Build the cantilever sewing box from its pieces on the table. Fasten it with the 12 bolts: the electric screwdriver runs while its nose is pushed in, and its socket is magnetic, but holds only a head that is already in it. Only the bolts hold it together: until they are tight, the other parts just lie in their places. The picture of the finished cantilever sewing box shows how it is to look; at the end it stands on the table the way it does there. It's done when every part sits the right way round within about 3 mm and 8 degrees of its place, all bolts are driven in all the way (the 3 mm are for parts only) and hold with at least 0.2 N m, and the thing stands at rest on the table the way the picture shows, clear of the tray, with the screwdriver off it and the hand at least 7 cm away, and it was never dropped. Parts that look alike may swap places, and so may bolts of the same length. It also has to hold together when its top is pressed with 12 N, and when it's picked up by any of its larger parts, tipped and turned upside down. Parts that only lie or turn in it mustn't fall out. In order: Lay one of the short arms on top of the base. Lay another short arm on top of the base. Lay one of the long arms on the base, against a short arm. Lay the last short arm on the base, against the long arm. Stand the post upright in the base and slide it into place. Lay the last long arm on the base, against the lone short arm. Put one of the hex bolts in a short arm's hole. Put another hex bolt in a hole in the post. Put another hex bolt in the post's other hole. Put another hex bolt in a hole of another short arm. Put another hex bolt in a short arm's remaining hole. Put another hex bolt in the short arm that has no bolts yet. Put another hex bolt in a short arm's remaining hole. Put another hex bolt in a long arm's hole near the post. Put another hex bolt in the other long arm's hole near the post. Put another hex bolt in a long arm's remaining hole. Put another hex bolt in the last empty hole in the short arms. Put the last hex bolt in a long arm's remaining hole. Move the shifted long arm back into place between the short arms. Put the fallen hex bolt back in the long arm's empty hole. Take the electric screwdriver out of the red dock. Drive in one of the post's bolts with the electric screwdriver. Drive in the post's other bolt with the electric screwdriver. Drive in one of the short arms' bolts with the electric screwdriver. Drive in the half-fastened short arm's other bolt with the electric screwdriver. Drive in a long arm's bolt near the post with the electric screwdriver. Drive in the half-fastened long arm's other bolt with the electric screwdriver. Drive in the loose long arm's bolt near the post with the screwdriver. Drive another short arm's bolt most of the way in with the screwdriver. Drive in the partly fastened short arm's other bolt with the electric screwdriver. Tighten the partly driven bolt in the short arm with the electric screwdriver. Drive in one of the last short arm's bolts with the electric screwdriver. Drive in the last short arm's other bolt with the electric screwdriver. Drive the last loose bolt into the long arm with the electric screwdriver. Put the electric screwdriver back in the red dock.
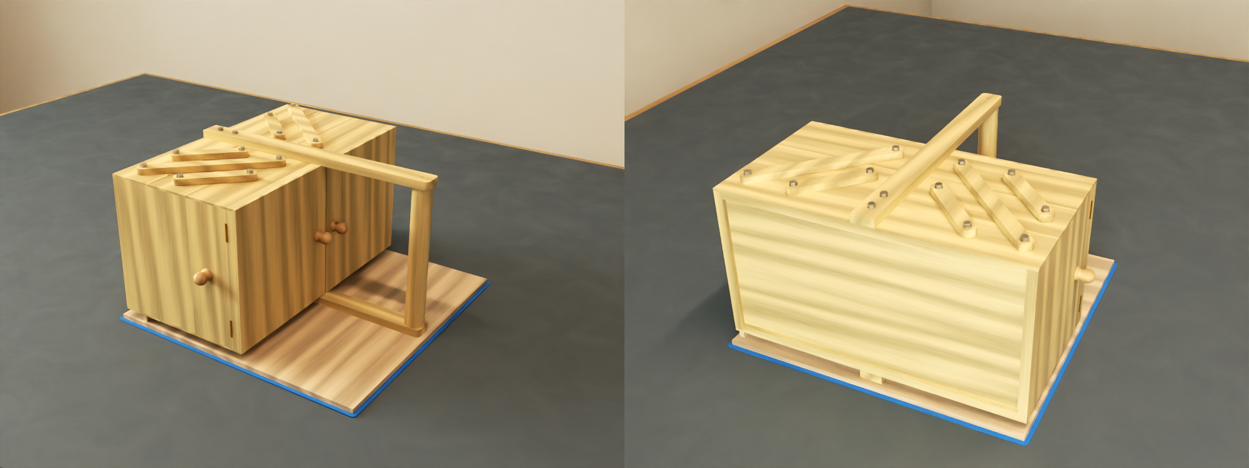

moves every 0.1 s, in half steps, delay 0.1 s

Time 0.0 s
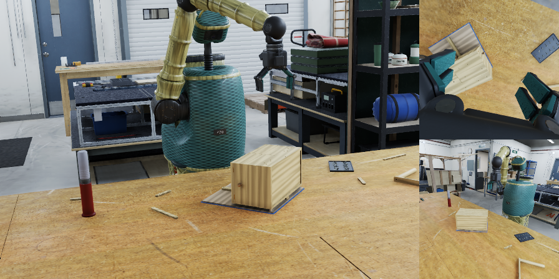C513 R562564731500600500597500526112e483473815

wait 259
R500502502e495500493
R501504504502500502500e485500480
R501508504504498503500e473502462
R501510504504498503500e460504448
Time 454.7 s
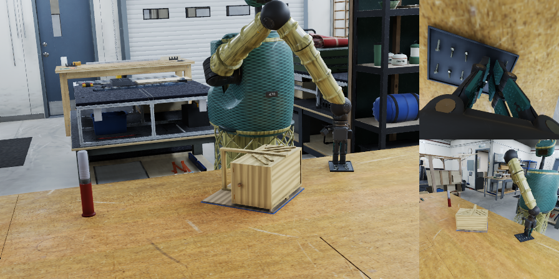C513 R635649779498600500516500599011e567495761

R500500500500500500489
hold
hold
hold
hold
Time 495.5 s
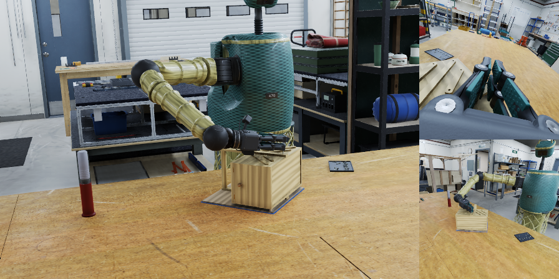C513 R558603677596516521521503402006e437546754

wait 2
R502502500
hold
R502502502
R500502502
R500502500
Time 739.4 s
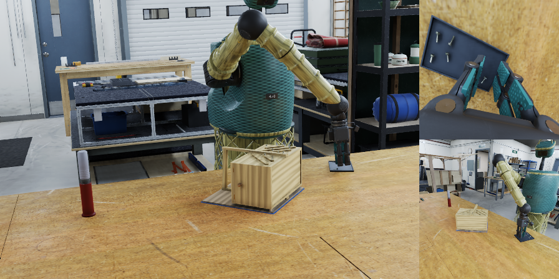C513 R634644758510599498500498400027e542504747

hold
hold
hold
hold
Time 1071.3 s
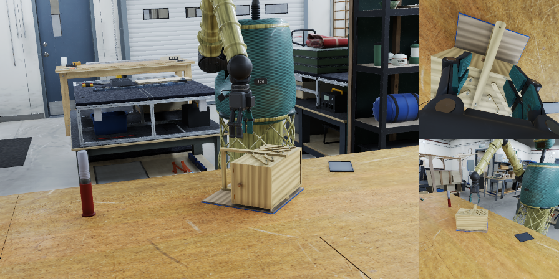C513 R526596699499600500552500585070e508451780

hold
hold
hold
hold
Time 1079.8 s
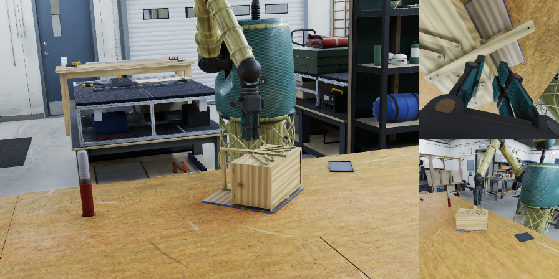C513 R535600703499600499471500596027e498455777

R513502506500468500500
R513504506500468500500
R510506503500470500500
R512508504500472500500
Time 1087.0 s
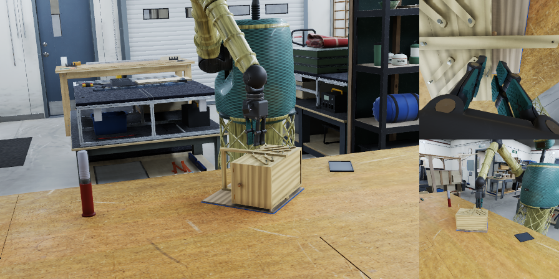C513 R540606705499600499434500575022e494460773

R498510500
R500510500500498500500
R500510502
R502510502
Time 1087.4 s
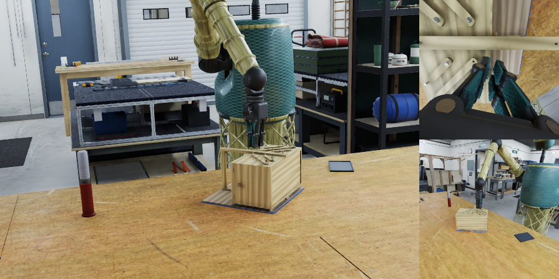C513 R540608705499600499433500574010e494461772

R502510500
R502508500
R500506500
R500504500
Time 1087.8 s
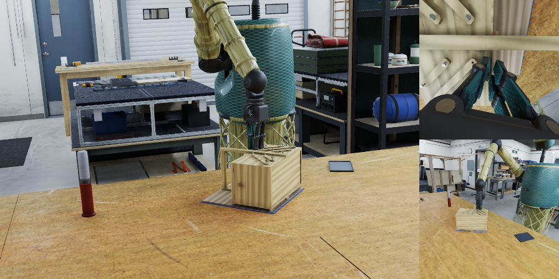C513 R540610705499600499433500574010e495463771

R500504500
hold
R500500500
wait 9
R500500500500500500495
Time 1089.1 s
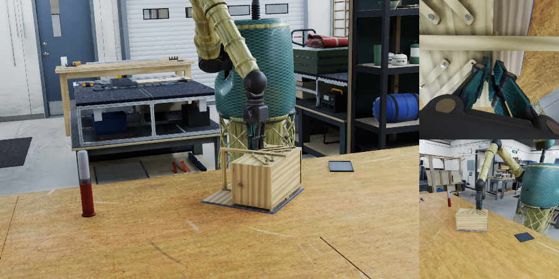C513 R540611705499600499433500574010e495463771

R500500500500500500495
R500500500500500500490
hold
hold
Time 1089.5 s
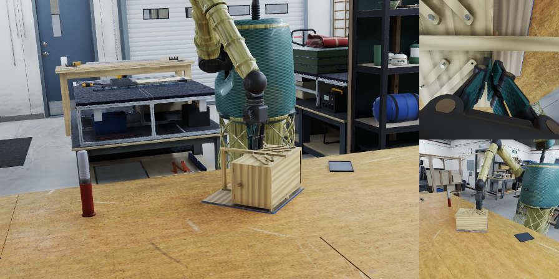C513 R540611705499600499433500574006e495463771

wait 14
R502498500
R500494500
R500488500
R499480496500496500500
R497472490500492500500
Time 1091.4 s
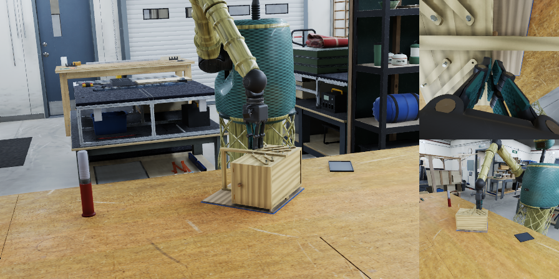C513 R540609705499600499432500574006e494462771

R495468479500488500500
R490472470500484500500
R487480462500478500500
R484488453500472500500
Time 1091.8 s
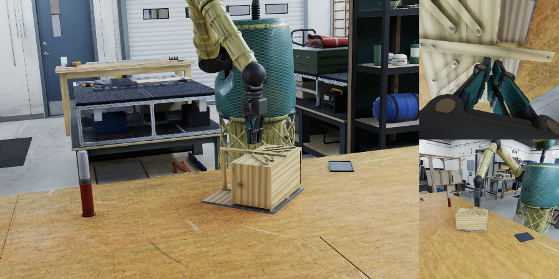C513 R538603700499600499425500566006e490462772

R483494447500468500500
R483498445500468500500
R483498443500466500500
R483500443500466500500
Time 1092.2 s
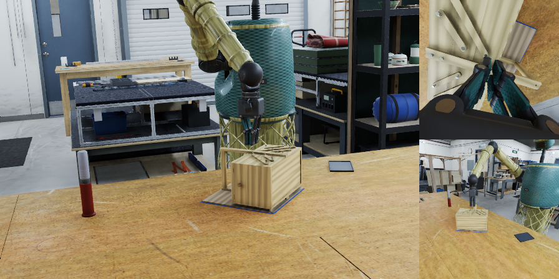C513 R534602688499600499412500547006e483469768

R485500444498466500500
R487500446498468500500
R487502448498468500500
R484506452498470502500
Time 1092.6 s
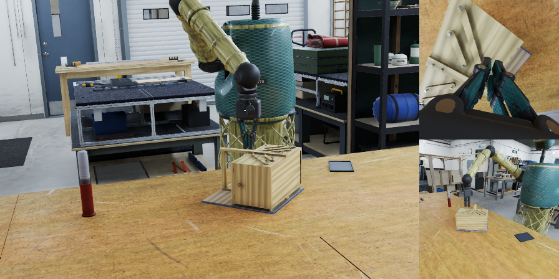C513 R531602676500600499403500524006e479478764

R487514458498474500500
R490518466500480500500
R493520473500486500500
R496522483498490500500
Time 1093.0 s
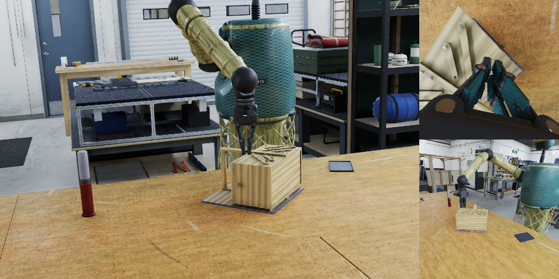C513 R528605668500600499400500506006e477487760

R499518494
R500512500
R500508502
hold
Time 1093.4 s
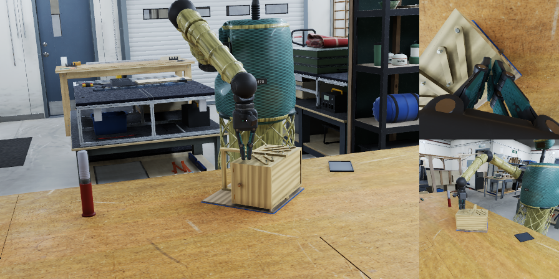C513 R528608666500600498400500503006e477490758

hold
R500498500
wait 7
R500502500
hold
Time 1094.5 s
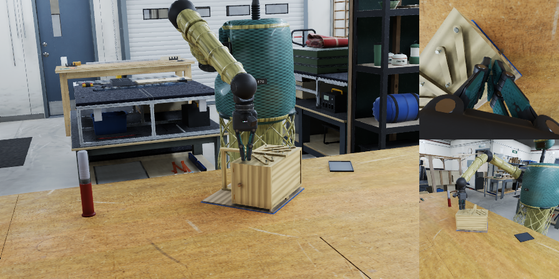C513 R528609666500600498400500503006e477490758

R500504500
R500504502
R500504502
R500504500
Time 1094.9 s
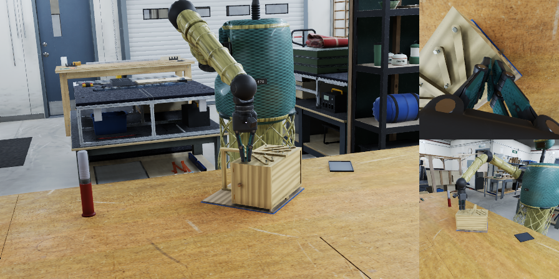C513 R527610666500600498400500503006e477491758

R500504500
R500504502
R500504502
hold
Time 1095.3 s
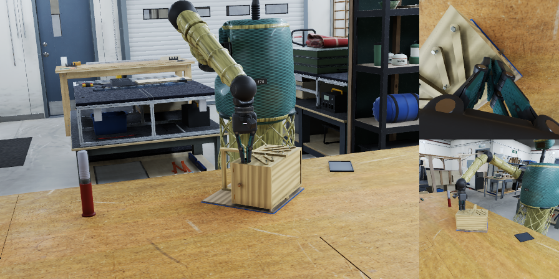C513 R527611666500600498400500503006e477491758

R500500500
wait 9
R502500500500500500514
R502500500500500500504
hold
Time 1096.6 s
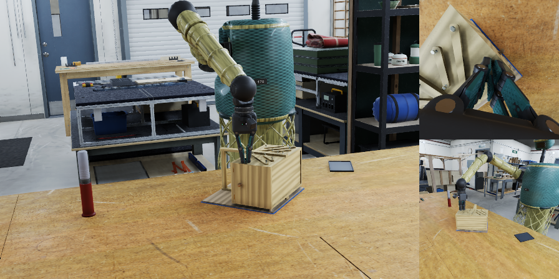C513 R527611666500600498400500503012e477491758

R500496500
R500488500
R500480500
R502476500
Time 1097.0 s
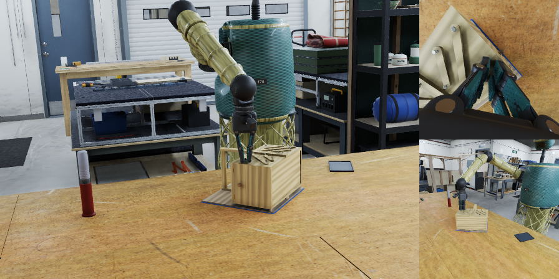C513 R527610666500600498400500503010e477491758

R502478500
R500486500
R500494502
hold
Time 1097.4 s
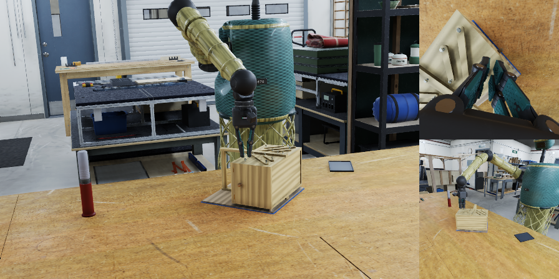C513 R527606666500600498400500503010e476489759

R500498500
hold
hold
hold
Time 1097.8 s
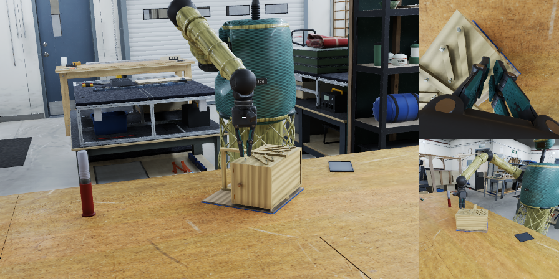C513 R527605666500600498400500503010e476488759

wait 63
R502498502500502500500
R502496502500506500500
R500490502500514500500
R500488502500520500500
R502486500500526500500
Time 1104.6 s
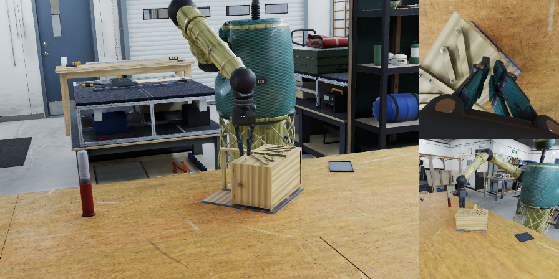C513 R527604667500600498401500510010e477487759

R502486502500532500500
R500490502500536500500
R497496504502538500500
R499498506502538500500
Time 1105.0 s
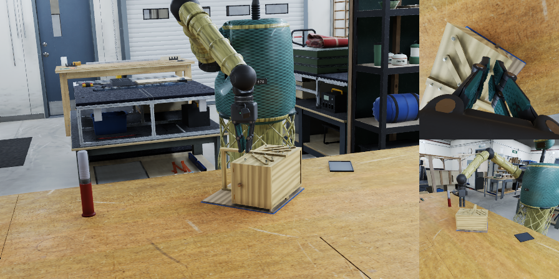C513 R527602667500600498406500534010e479484760

R501498506500538500500
R503498506500538500500
R501498506500538500500
R501500504500538500500
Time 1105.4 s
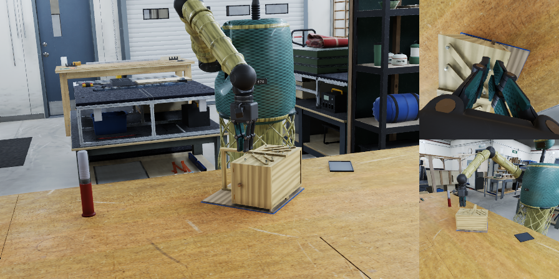C513 R527602668499600499419500559010e483481761

R499500504500538498505
R499498504500538498500
R499498504500538500500
R501500504502538500500
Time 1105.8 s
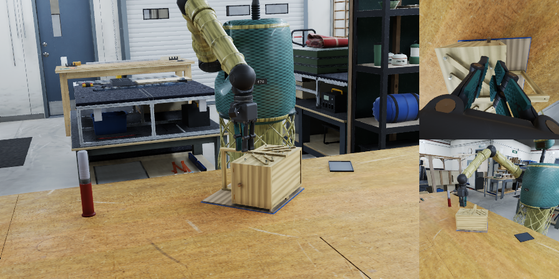C513 R527602669500600499439501579015e486479762

R503500504502538500500
R501500506500538500500
R501498506500538500503
R501498506500538500500
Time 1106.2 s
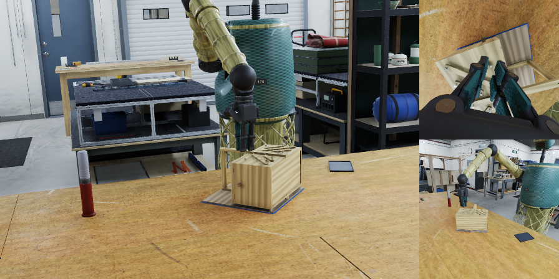C513 R527602670500600500464500593015e490476762

R501498504500538500500
R500500502500538500500
R499498504502536500500
R499500506502536500500
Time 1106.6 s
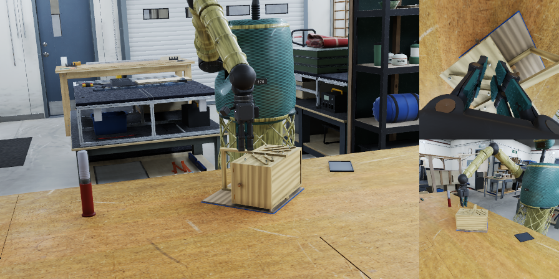C513 R527602671500600500492500600018e495474763

R499500504500538500504
R501500504500538500500
R501498506500538500509
R503500506500538500500
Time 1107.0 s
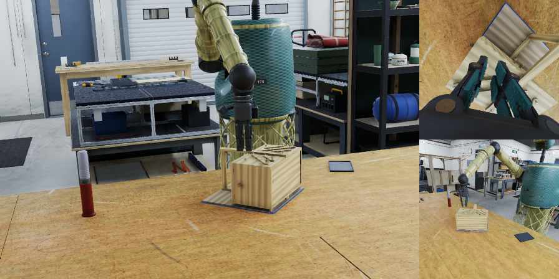C513 R527602672500600500520500598018e499472764

R501500504500538502500
R501500504502538500500
R501500504502538500500
R499500504500538500500
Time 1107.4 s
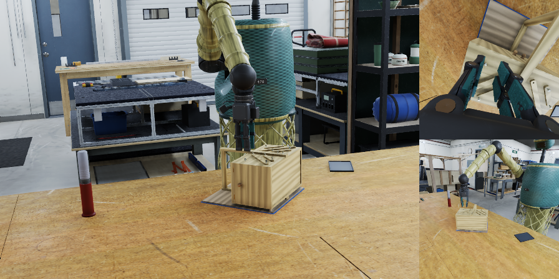C513 R528602673500600501547499588027e504471765

R501500504500538500500
R501500504502538500500
R499500504502536500500
R499500504500536502500
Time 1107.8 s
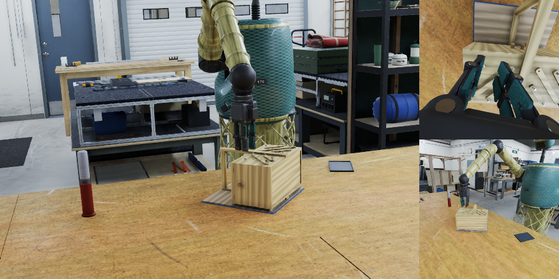C513 R528602674500600501570499571027e509470766

R501500506500538502500
R501498506500538500500
R501496504500538500500
R499496504500538500500
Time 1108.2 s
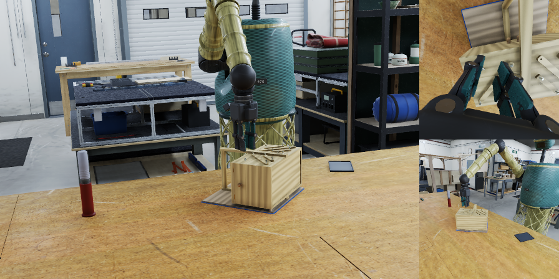C513 R528602675500600501587499549027e514469767

R499498504500538502500
R501504506502538502500
R499508506502536500500
R499512506500534500500
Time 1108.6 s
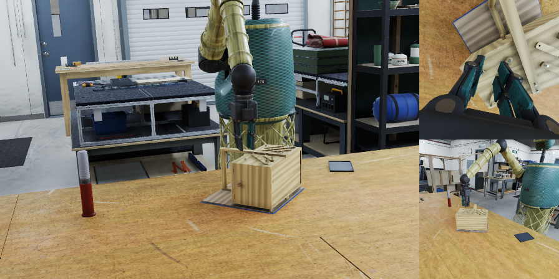C513 R528602676500600502597500522027e520468768

R499512506500532500500
R501512504500524500500
R500512500500518500500
R500510500500510500500
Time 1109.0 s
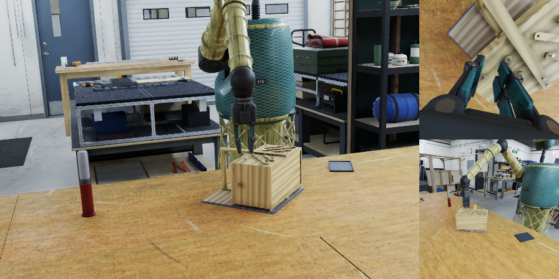C513 R528605677500600502600500502027e523469768

R500506500500506500500
R500502502
hold
hold
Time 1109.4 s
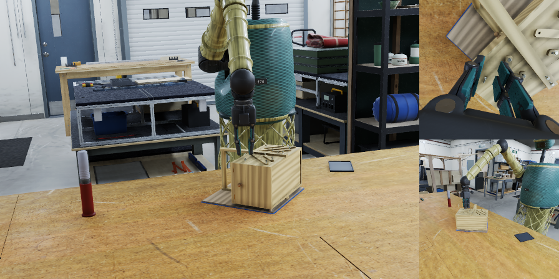C513 R527606677500600502600500497027e524470767

hold
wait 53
R502500500500500500494
R502502500
R502504500500502502488
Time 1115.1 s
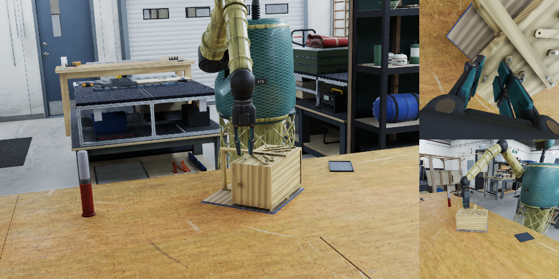C513 R527606677500600502600500497023e524470767

R500508500500504502500
R502510500500506500500
R500510500
R500510500
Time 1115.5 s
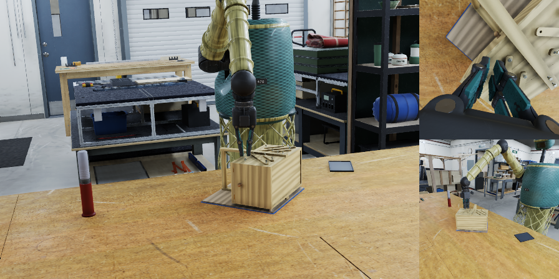C513 R528608676500600502600500495011e525471767

R500510500
R502508502
R502508502
hold
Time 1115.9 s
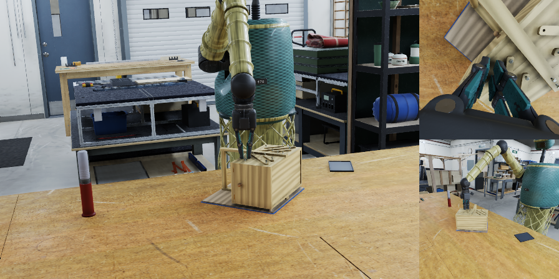C513 R528610676500600502600500494011e525473766

R502504500
hold
R502502500
R500500500
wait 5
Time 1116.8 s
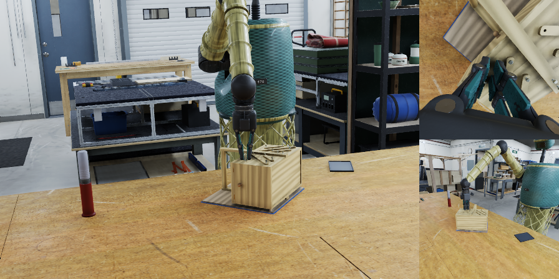C513 R528611677500600502600500494011e525473766

R500500500500500500495
R500500500500500500495
R502500500502500500492
hold
R500500500
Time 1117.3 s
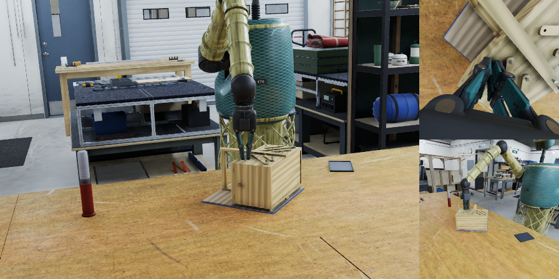C513 R528611677500600502600500494006e525473766

hold
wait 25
R500498500
R500494500
R500486502500502500500
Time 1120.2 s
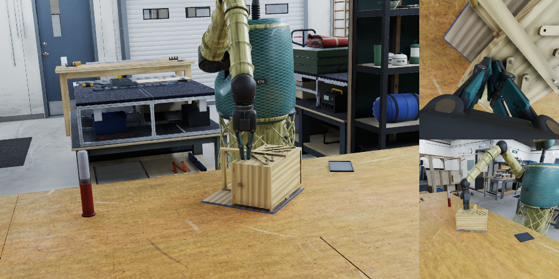C513 R528611676500600502600500494006e525473765

R503478504499504496500
R505472507501508492500
R505470509502512488500
R505472509504514484500
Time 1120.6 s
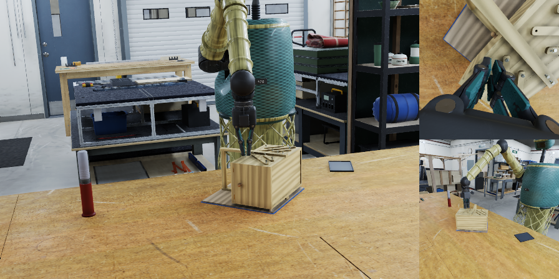C513 R528607677503600502600497491006e524470767

R505476511505518480500
R506484515505522476500
R506488515507524475500
R508492515508524473500
